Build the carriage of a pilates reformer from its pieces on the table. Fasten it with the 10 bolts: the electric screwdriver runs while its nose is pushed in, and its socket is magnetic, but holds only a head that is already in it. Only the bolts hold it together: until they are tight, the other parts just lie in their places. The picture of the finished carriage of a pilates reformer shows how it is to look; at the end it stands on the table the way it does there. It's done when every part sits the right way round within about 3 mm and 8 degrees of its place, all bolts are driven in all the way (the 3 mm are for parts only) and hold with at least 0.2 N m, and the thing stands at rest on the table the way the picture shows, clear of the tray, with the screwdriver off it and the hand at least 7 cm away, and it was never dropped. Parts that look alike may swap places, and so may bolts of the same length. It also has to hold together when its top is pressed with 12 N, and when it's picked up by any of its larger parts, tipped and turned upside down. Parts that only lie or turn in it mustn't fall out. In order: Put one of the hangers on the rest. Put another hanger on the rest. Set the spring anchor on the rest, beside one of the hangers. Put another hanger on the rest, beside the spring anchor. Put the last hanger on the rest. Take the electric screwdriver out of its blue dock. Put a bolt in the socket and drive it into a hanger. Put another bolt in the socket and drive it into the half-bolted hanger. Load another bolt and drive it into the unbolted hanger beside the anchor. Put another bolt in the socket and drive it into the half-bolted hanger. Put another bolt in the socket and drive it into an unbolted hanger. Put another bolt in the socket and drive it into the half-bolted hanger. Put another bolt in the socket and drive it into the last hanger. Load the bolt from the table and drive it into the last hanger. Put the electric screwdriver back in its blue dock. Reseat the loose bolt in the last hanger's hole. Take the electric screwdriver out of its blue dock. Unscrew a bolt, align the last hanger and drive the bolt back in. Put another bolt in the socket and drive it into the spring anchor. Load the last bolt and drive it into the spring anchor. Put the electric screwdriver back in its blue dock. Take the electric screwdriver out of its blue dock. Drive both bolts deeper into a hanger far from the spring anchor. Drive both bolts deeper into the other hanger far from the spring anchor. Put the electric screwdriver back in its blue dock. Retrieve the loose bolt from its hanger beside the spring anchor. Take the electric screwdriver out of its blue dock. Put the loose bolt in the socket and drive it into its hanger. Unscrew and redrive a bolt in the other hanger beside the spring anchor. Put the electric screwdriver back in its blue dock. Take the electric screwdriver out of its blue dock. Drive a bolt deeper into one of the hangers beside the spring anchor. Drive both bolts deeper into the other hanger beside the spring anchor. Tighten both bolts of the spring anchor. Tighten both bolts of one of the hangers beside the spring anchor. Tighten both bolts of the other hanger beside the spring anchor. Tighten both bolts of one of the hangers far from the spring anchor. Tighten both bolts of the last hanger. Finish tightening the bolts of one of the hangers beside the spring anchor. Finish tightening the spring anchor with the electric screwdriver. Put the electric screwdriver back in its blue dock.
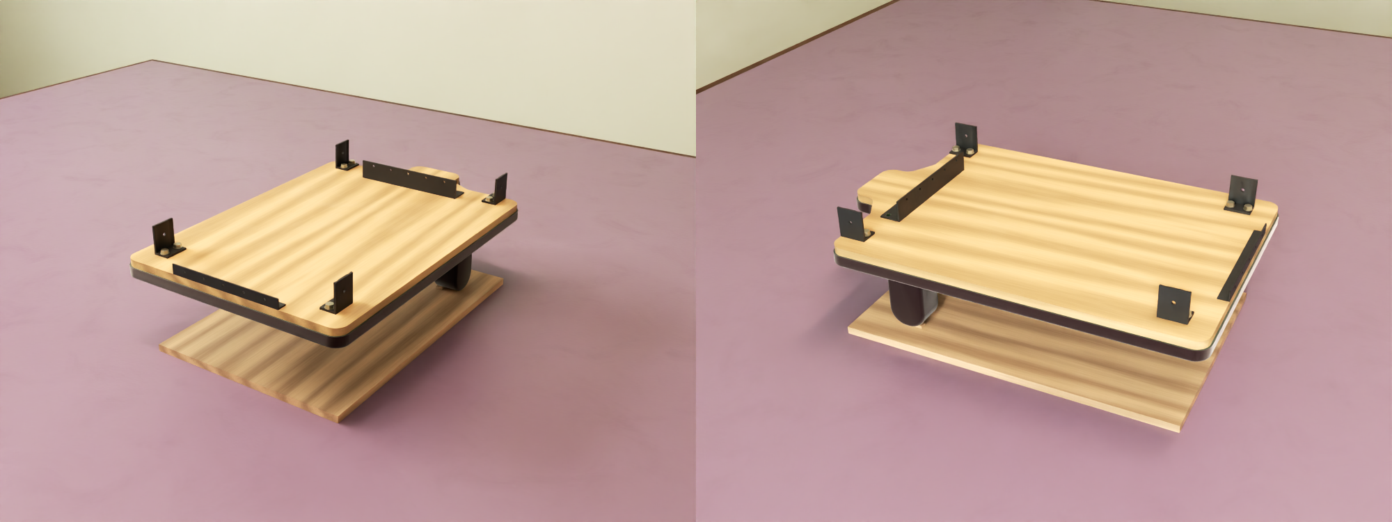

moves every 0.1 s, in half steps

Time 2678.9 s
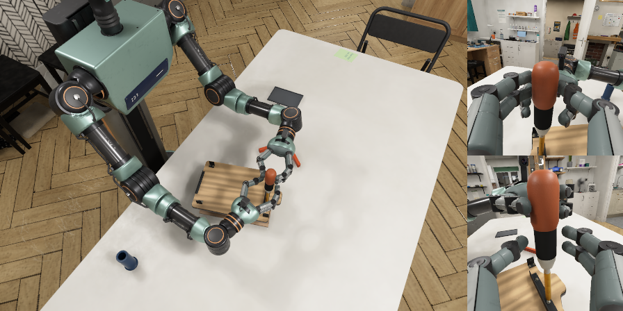C556 R517719368566500575575502434044t500469645i512530647m488530647e414717371 L520707370464502407407497536027t500522645i512478646m488478646e476714471

R502498523498500501500 L502496523
R505498531 L504496529
R506498535 L507496532
R506498535 L505498534
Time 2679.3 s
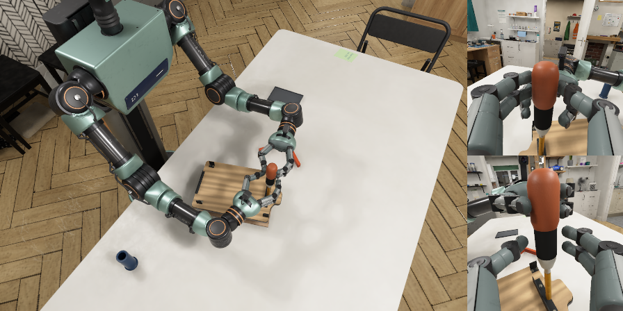C556 R519719374567501575575502433044t500469645i512530647m488530647e414719374 L521707375464501407407498536027t500522645i512478646m488478646e476716474

R505498534 L505500534
R505498534 L505498534
R504500529 L505498531
R503500525 L503500525
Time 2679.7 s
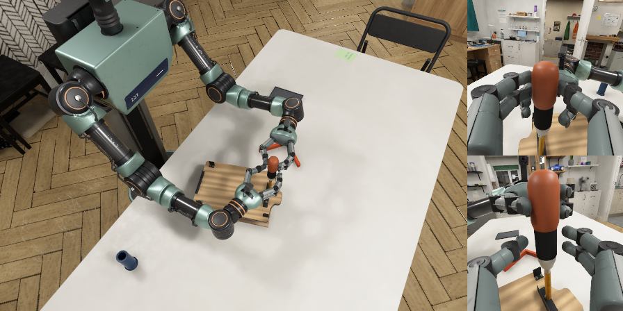C556 R520719380566501575575502434044t500469645i512530647m488530647e414721378 L522707382464502407407497536027t500522645i512478646m488478646e477718479

R502500516 L502498516
R499500508 L499498508
R495500504 L498498504
R497502502 L497500502
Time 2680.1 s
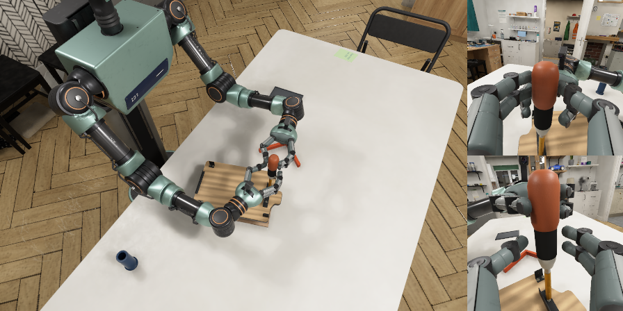C556 R520720381567501575575502433044t500469645i512530647m488530647e414721380 L523708383464501407407497536027t500522645i512478646m488478646e477719480

R497504502 L497502502
R498504501t500501501i500498500m500498500 L497504502
R498504501t500504501i500495500m500494500 L498502501
Rt500505500i500495500 L498500501
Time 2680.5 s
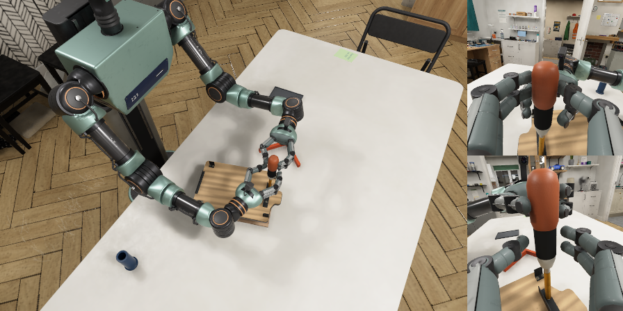C556 R521721381566501575575502434039t500471646i512527647m488527647e414721380 L523709383464501407407497536027t500522645i512478646m488478646e477719480

R498500501t500506500i500495500m500494500 L498500501
Rt500506500i500495500m500494500
Rt500505500i500495500m500494500
Rt500506500i500495500m500494500
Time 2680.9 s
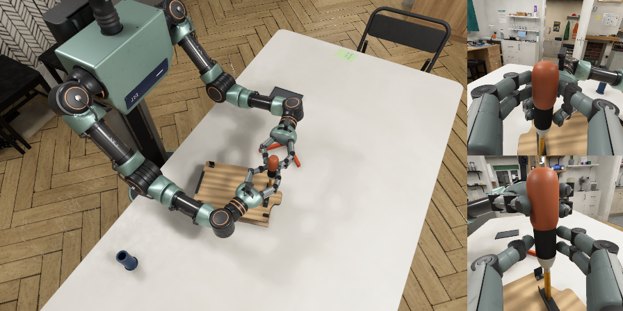C556 R521721381566501575575502433028t500477646i512522647m488522647e414721380 L523709383464501407407498536027t500522645i512478646m488478646e477719480

Rt500506500i500499500m500499500
Rt500503499i500497499m500496499
Rt500516493i500487495m500486495
Rt500527486i500476491m500476490
Rt500533482i500472488m500471487
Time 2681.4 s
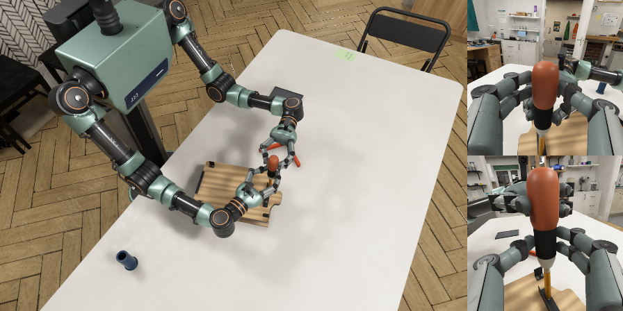C556 R521721381566501575575502434023t500480645i512521646m488520647e414721380 L523709383464501407407497536027t500522645i512478646m488478646e477719480

hold
hold
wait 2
R497498502500498500500
hold
